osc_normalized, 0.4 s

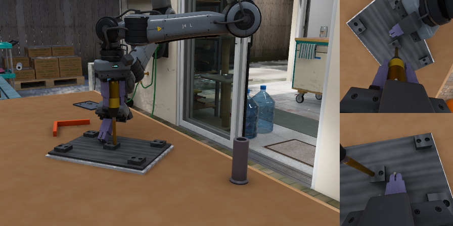R 316 72 33, 45 53 -72, 76 -65 0, 2. L 293 131 162, 0 0 -100, -100 -9 0, 35. Base. Camera 517 1144 400, -36 -90 -26, -93 37 1

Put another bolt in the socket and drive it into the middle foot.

[0.000, 0.000, 0.000, 0.000, 0.000, 0.000, 0.99, 0.004, -0.003, 0.123, 0.000, 0.000, 0.000, 0.45, 0.000, 0.000, 0.000]
